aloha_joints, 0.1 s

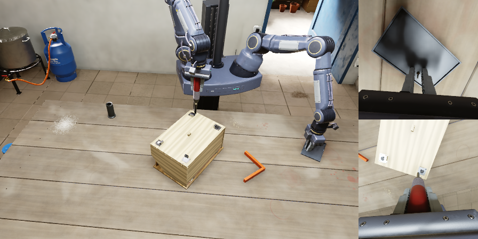R joints -64 7 -58 122 -16 58 41, 331 -209 318, -1 1 -100, -42 -91 0, 31. L joints 19 63 -6 75 -23 36 -101, 532 354 15, 0 0 -100, 99 -15 0, 13. Torso joints 591. Base. Camera 1309 -475 1033, -73 14 -67, 18 98 1
[0.328, 1.105, -0.101, 1.316, -0.405, 0.631, -1.770, 0.12, -1.119, 0.120, -1.010, 2.129, -0.284, 1.021, 0.707, 0.28, 0.591, 0.000, 0.000, 0.000]

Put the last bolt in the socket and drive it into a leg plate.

[0.335, 1.112, -0.096, 1.297, -0.404, 0.643, -1.778, 0.07, -1.117, 0.125, -1.009, 2.133, -0.281, 1.013, 0.707, 0.20, 0.591, 0.000, 0.000, 0.000]
